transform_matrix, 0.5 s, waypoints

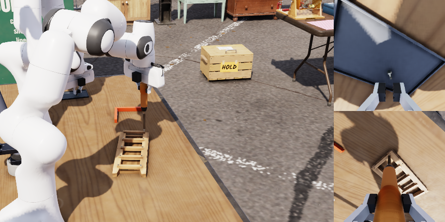R 506 126 234, 1 1 -100, 52 -85 -1, 34. L 276 641 31, 0 0 -100, 86 51 0, 10. Camera 111 -1511 940, 26 86 -43, 96 -28 2
right matrix: 0.852 0.524 0.011 0.506 0.524 -0.852 0.013 0.126 0.016 -0.005 -1.000 0.234; gripper: 0.034
left matrix: -0.513 0.858 -0.002 0.276 0.858 0.513 0.002 0.641 0.003 0.000 -1.000 0.031; gripper: 0.010

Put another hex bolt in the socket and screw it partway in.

right matrix: 0.852 0.524 0.011 0.506 0.524 -0.852 0.013 0.127 0.016 -0.006 -1.000 0.231; gripper: 0.000
left matrix: -0.625 0.781 -0.002 0.278 0.781 0.625 0.001 0.642 0.002 -0.001 -1.000 0.027; gripper: 0.019
